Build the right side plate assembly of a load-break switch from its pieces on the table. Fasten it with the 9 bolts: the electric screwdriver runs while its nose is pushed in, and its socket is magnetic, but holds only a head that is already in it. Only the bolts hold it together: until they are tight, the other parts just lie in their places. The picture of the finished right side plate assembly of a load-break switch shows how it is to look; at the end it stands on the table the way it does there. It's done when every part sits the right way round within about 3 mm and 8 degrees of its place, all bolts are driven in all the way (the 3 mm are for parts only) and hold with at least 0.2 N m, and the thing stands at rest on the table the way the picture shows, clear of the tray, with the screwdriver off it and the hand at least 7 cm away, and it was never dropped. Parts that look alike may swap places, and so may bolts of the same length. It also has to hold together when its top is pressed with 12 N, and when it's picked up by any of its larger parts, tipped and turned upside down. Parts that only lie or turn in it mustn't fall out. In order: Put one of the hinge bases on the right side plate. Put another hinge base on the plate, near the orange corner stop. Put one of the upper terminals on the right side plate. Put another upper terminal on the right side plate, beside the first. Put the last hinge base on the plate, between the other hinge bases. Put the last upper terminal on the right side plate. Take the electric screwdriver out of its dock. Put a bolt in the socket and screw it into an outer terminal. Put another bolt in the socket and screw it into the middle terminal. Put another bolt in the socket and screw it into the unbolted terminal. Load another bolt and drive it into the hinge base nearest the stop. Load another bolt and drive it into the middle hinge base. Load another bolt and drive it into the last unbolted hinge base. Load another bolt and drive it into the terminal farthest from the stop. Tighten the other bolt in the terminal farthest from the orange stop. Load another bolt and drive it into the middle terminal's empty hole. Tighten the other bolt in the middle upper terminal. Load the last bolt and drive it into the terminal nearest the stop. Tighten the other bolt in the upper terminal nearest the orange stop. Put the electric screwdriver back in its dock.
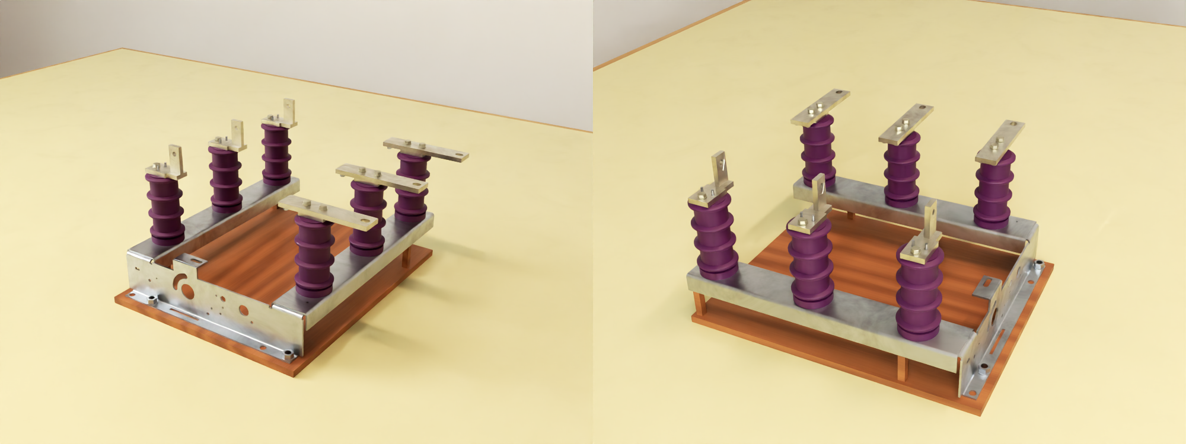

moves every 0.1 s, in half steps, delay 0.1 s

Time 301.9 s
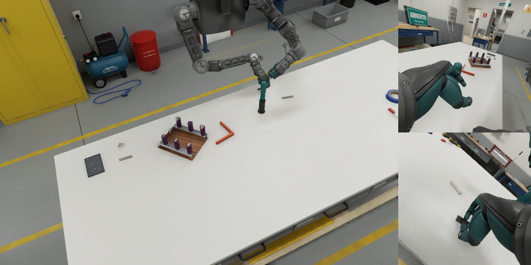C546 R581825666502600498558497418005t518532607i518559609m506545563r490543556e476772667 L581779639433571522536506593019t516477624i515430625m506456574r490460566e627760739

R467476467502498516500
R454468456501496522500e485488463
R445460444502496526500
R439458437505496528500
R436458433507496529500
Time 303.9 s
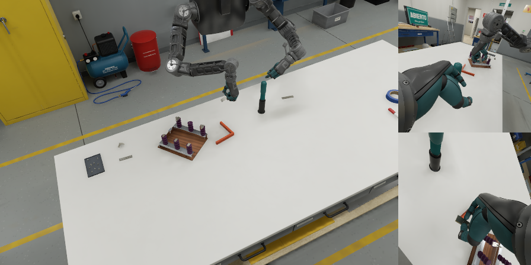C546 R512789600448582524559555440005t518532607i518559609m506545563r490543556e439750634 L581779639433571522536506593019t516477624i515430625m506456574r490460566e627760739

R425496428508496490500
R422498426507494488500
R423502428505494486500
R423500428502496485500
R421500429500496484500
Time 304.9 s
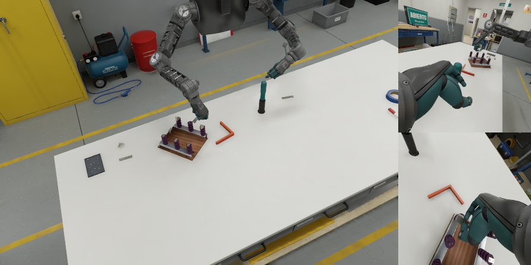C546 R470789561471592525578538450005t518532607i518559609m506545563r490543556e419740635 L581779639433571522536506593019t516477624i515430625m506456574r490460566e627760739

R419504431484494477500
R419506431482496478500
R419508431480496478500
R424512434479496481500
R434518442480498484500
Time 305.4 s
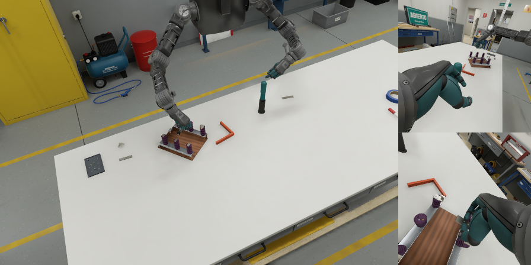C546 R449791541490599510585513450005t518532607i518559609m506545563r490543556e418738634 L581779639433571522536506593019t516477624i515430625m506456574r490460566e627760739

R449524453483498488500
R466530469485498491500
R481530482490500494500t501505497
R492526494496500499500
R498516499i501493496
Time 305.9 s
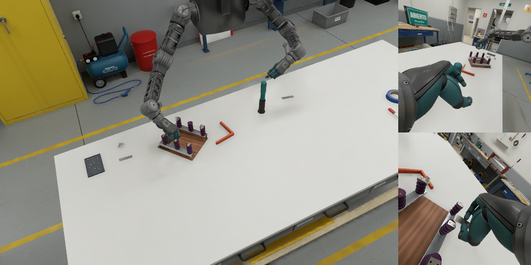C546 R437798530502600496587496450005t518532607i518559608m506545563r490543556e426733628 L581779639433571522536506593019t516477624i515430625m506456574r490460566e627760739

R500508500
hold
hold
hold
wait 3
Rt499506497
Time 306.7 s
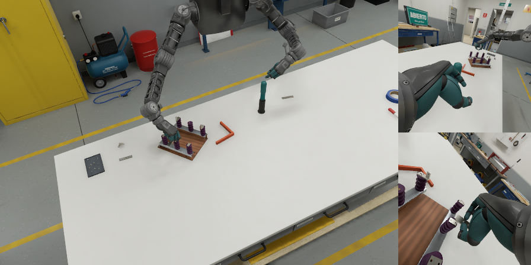C546 R436800530501600495587496450005t519532607i518559608m506545563r490543556e427733627 L581779639433571522536506593019t516477624i515430625m506456574r490460566e627760739

hold
hold
hold
hold
hold
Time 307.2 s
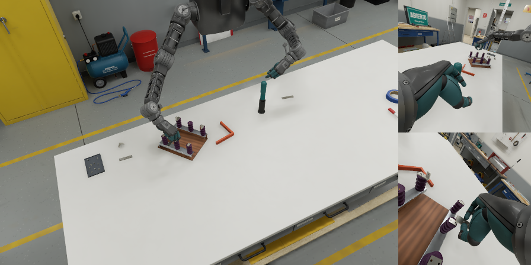C546 R436800530501600495587496450005t518532607i518559608m506545563r490543556e427733627 L581779639433571522536506593019t516477624i515430625m506456574r490460566e627760739

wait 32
Ri501494497
hold
hold
hold
hold
hold
hold
hold
hold
hold
hold
R501502504
R504502507
R507504513500500502500t501506496
R513506518
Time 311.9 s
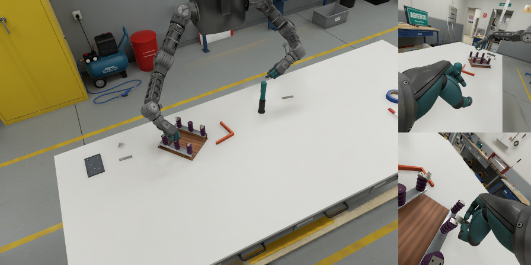C546 R437800531501600495587497450005t518532607i518559608m506545563r490543556e425735628 L581779639433571522536506593019t516477624i515430625m506456574r490460566e627760739

R513510519500500502500
R513512518
R509512512500498502500
R504512507
R502510501
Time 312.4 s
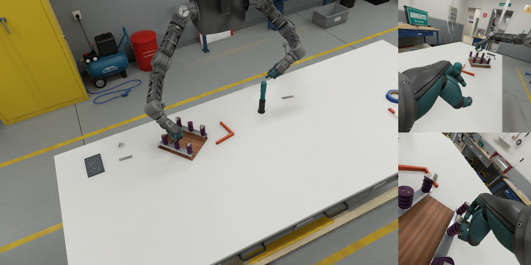C546 R440803535499600496587499451005t518532607i518559608m506545563r490543556e421740634 L581779639433571522536506593019t516477624i515430625m506456574r490460566e627760739

hold
R502502500
hold
hold
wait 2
Rt499505497
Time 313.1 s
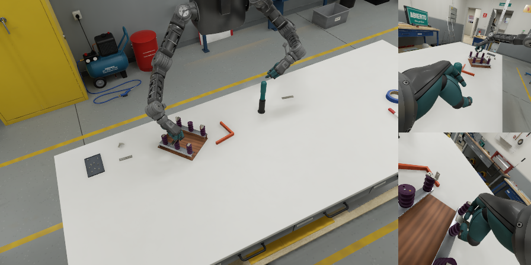C546 R440805535499600496587499451005t518532607i518559608m506545563r490543556e421741634 L581779639433571522536506593019t516477624i515430625m506456574r490460566e627760739

hold
hold
hold
hold
hold
hold
hold
hold
Rt500505497
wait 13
Ri501493496
R500500500498500500500
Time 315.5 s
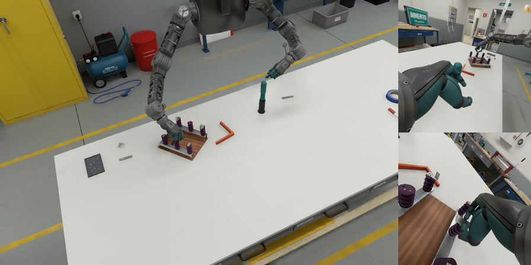C546 R440805535499600496587499451005t518532607i518559609m506545563r490543556e421741634 L581779639433571522536506593019t516477624i515430625m506456574r490460566e627760739

R498502500495502497500e488502509
R498504500495502495500
hold
R500502500
hold
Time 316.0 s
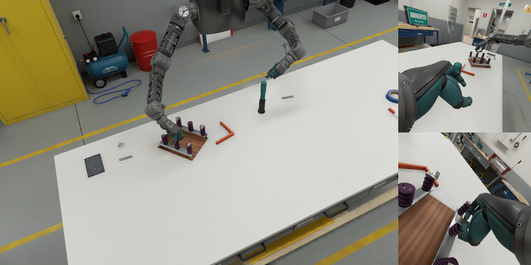C546 R440805535501600493587496451005t518532607i518559609m506545563r490543556e420741635 L581779639433571522536506593019t516477624i515430625m506456574r490460566e627760739

R500502500
hold
hold
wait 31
R498500500
R498500500498502500500
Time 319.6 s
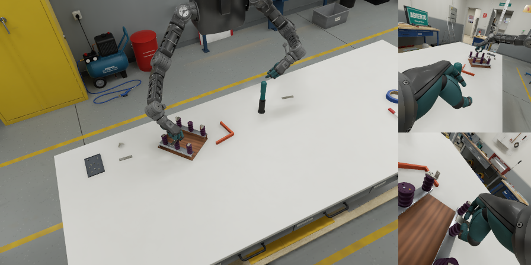C546 R440806535501600493587496451005t518532607i518559609m506545563r490543556e420741635 L581779639433571522536506593019t516477624i515430625m506456574r490460566e627760739

hold
R500500500500500500500
hold
hold
hold
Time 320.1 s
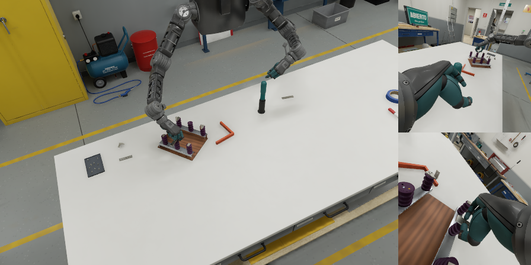C546 R440805535501600492586495450005t518532607i518559609m506545563r490543556e419742636 L581779639433571522536506593019t516477624i515430625m506456574r490460566e627760739

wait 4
Rt500504498i501495497
Rt500501499i500498499
Rt500499500i500501500
Rt500496500i500503500
Rt500494501i499506500
Rt500495500i499507500m500499505r500498504
Ri499505499m500499506r500499505
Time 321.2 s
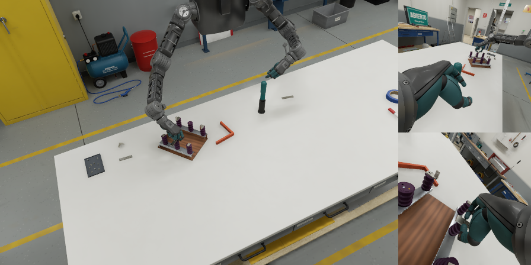C546 R440805535501600492586495450010t518529607i518562609m506545563r490543556e419742636 L581779639433571522536506593019t516477624i515430625m506456574r490460566e627760739

Rm500500506r500499506
Rt499497500i499504500m500500506r500499506
Rm500500505
Ri500503500m500500504r500499503
Rm500500502
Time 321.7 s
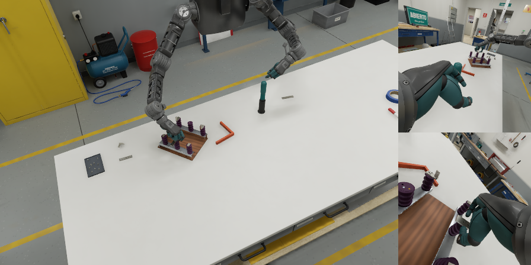C546 R440805535501600492586495450018t517524607i517570608m506544572r490541564e419742636 L581779639433571522536506593019t516477624i515430625m506456574r490460566e627760739

Rr500500501
Rr500500501
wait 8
R500498500
R498492499
R495484495
R493474487
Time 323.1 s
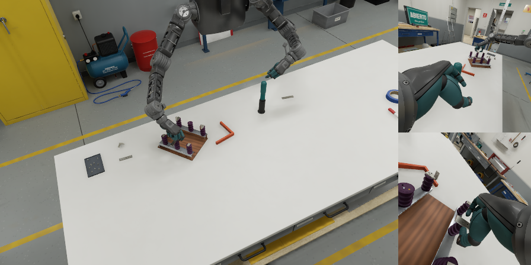C546 R439804535501600492586495450019t517523607i517571608m506544574r490540566e419741636 L581779639433571522536506593019t516477624i515430625m506456574r490460566e627760739

R491470480
R488468478
R489474480
R492482483
R496490491
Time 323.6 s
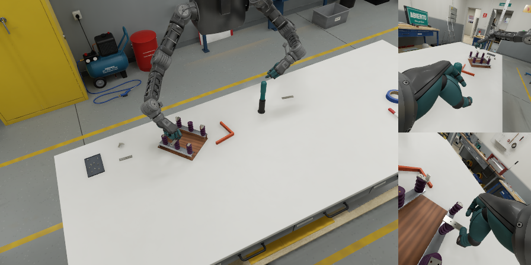C546 R437797530501600492587495450019t517523607i517571608m506544574r490540566e422736631 L581779639433571522536506593019t516477624i515430625m506456574r490460566e627760739

R497496497
hold
hold
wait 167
Lt499505502i500493502m500500507
Lt499517502i503484502m499494526
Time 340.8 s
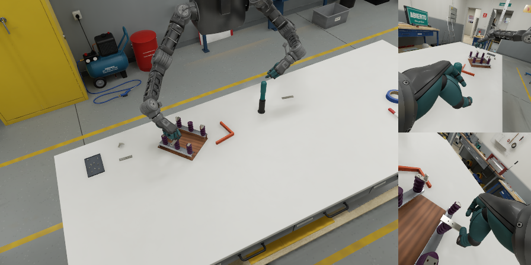C546 R436796529501600492586495450019t517523607i517571608m506544574r490540566e423734629 L581779639433571522536506593019t516477624i515429625m506456574r490460566e627760739

Lt500526501i506472500m499469545
Lt500528498i506475498m500444542
Lt500520497i506484498m501450523
Li503492498m502467505
Li502496499m501486500
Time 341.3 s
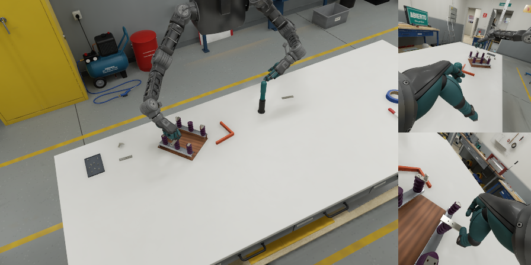C546 R436796529501600492586495450019t517523607i517571608m506544574r490540566e423734629 L581779639433571522536506593095t515510624i523397625m506403626r490460566e627760739

hold
hold
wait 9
L502496501t501497501i500502501m500501500
L510490506t501493502i500504501m500504500r500499498
L521480511t500491502i500505501m500505500r500500497
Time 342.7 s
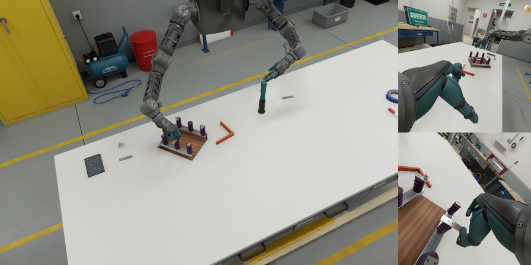C546 R436796529501600492586495450019t517523607i517571608m506544574r490540566e423734629 L581778639433571522536506593096t515511624i524396625m506394626r490460566e627759739

L533468517t500501500i500498500m500500499r500500501
L538460520
L540458521r500500502
L535466518
L524476513
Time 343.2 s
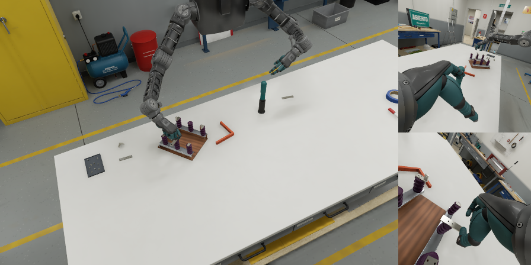C546 R436796529501600492586495450019t517523607i517571608m506544574r490540566e423734629 L590769644433571521536506593096t515510624i524396625m506395625r490460566e632755743

L512486507t500501500
hold
hold
hold
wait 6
B505500498
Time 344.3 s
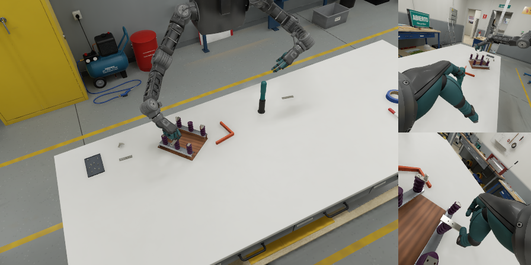C546 R436796529501600492586495450019t517523607i517571608m506544574r490540566e423734629 L593767645433571522536506593096t515511623i524396625m506395625r490460566e633753744

B515501495
L501498496 B526503491
R504496493 B536504487
B544505484
B551506482
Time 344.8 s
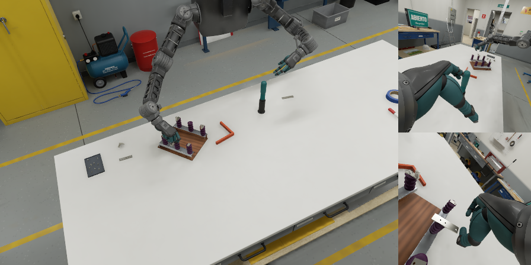C546 R435796522501600492585495448019t517523607i517571608m506544574r490540566e425735623 L595767634433571523539506592096t515511623i524396625m506395625r490460566e638753732

B558507480
B562509478
B565511476
B566512476
B565513477
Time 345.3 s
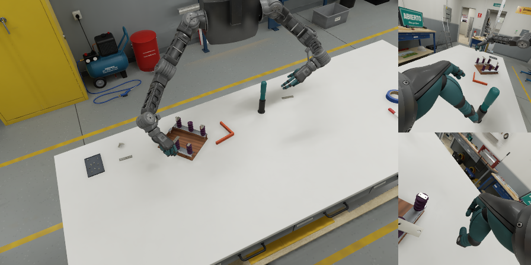C546 R434796500500600492581495441019t517523607i517571608m506544574r490540566e431735601 L601767599435571529546506589096t515511623i524396625m506395625r490460566e652753693

B562514478
B558514479
B552513480
B545512483
B537511486
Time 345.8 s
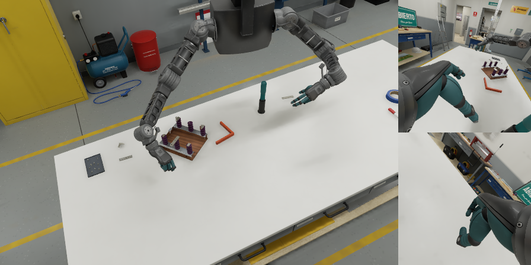C546 R432796477499600492576495435019t517523607i517571608m506544574r490540566e438735578 L608766562438571534553506584096t515511623i524396625m506395625r490460566e666753652

B528508490
B518505493
R497500503 B508503497
hold
hold
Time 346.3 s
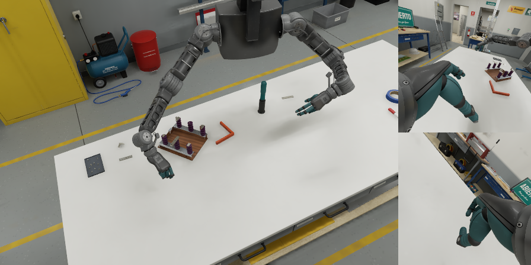C546 R432796468499600492573495432019t517523607i517571608m506544574r490540566e441734569 L610766546439571536556506583096t515511623i524396625m506395625r490460566e671753634

hold
hold
hold
hold
hold
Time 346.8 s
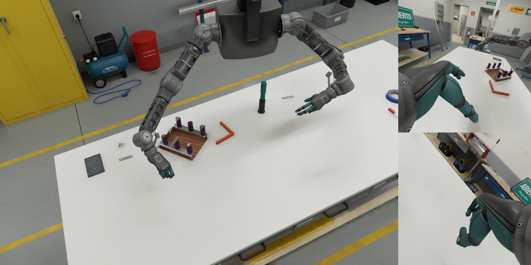C546 R432796468499600492573495432019t517523607i517571608m506544574r490540566e441734569 L610767547439571536556506583096t515511623i524396625m506395625r490460566e671753635

hold
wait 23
Rt500503500i500497500
R493502506500502500500t500503499i500497499r500500499
R483506514500504498500t501506498i501495498m500500497r500500497
R465512527500506498500t501508497i501493497
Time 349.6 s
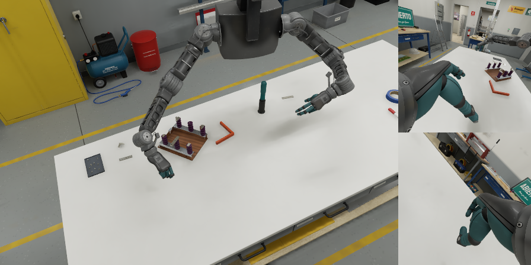C546 R431796469499600492573495432016t517525607i517569608m506544574r490540566e440735570 L610767547439571536556506583096t515511623i524396625m506395625r490460566e671753635

R453516536498508499500t501506498m500500497r500500497
R442520547497512497500t500496502i499503502m500500502r500500502
R433522556499514496500t500494502m500500502r500500503
R428522559498514499500m500500502
R428522559498514499500m500500502
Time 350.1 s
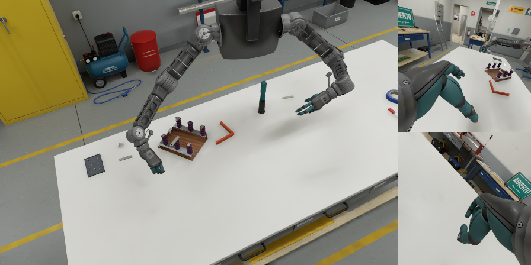C546 R418801480501600491566493425013t517528606i517567607m506544573r490540565e432739581 L610767547439571536556506583096t515511623i524396625m506395625r490460566e671753635

R428524559498516500500
R429526557499516502500
R429526557497514503500
R429524557497514505500
R431524556499516506500
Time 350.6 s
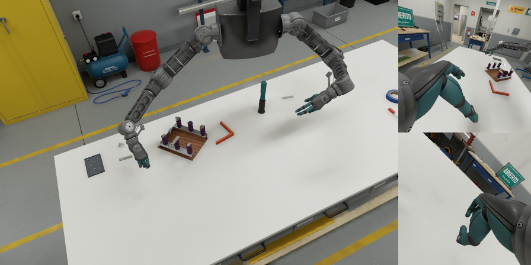C546 R398807496498599489555491417015t518526606i517569608m506544574r490540566e424741596 L610767547439571536556506583096t515511623i524396625m506395625r490460566e671753635

R431522556498516507500
R432524558498514507500
R430526558498514509500
R429526557499514511500e487494532
R431526556499514511500
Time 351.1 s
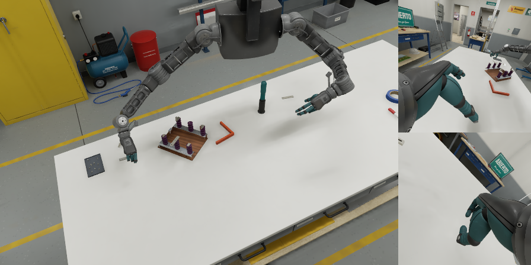C546 R379814511490599488543493410015t518526606i517569608m506544574r490540566e420742607 L610767547439571536556506583096t515511623i524396625m506395625r490460566e671753635

R431526556500514510500
R436528551500512510500
R446526542500510510500
R461526532500508508500
R474522521
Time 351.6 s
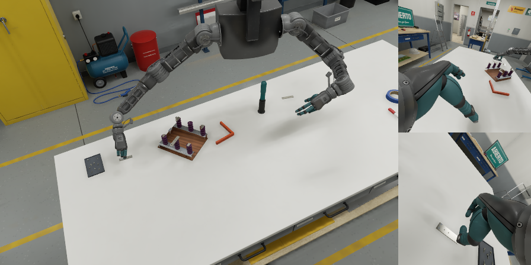C546 R361821526480597489533496406015t518526606i517569608m506544574r490540566e419742611 L610767547439571536556506583096t515511623i524396625m506395625r490460566e671753635

R488516509499502502500
hold
hold
R500500500
hold
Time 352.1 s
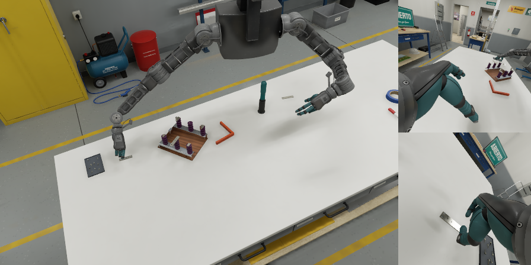C546 R357825529477597489531496405015t518526606i517569608m506544574r490540566e420743609 L610767547439571536556506583096t515511623i524396625m506395625r490460566e671753635

R500500500
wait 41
R502504501
R507508502
R516514504
R522520507
R525526508502500501500
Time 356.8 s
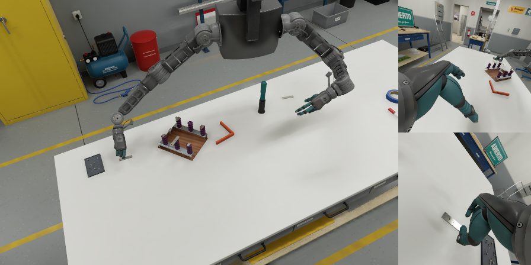C546 R359826529477597489531496405015t518526606i517569608m506544574r490540566e420744611 L610767547439571536556506583096t515511623i524396625m506395625r490460566e671753635

R524528506
R519526503
R513522503
R507516502
R502508501
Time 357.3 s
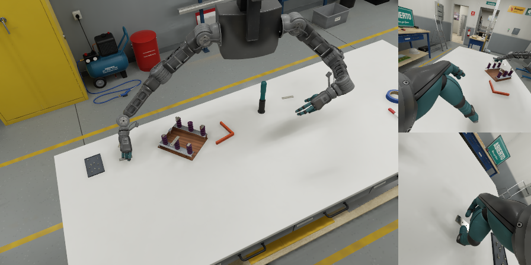C546 R364833531476597490531498405015t518526606i517569608m506544574r490540566e422747614 L610767547439571536556506583096t515511623i524396625m506395625r490460566e671753635

R500504500
hold
hold
hold
hold
Ri500499500
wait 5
R500502502
hold
R500504502
hold
hold
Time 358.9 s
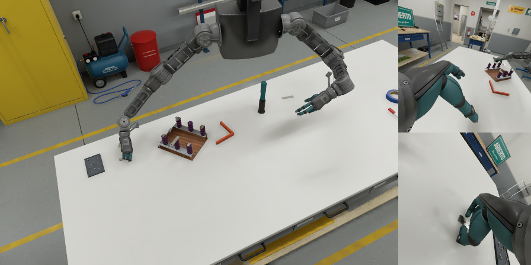C546 R365834531476597490531497405015t518526606i517568607m506544574r490540566e423748614 L610767547439571536556506583096t515511623i524396625m506395625r490460566e671753635

R500504502i500500501
Rt499500501
Rt500505501i501495501
Rt500505500
Ri500495500
Ri500495500
Rt500501500i500495500
Rt500502500i501495500
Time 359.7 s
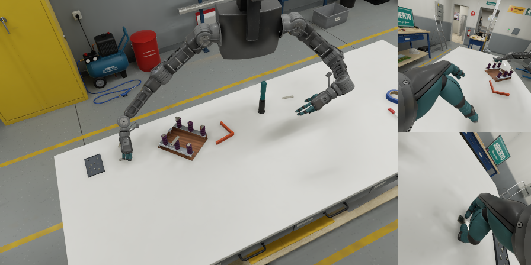C546 R365834531476597490531497405007t518531606i518563608m506544574r490540566e423748614 L610767547439571536556506583096t515511623i524396625m506395625r490460566e671753635

Rt500503500i501495500
Rt500498500i501495500
Rt500500499i500499499
Rt500503498i500497498m500500498r500500499
Rt501507498i501496498m500500497r500500497
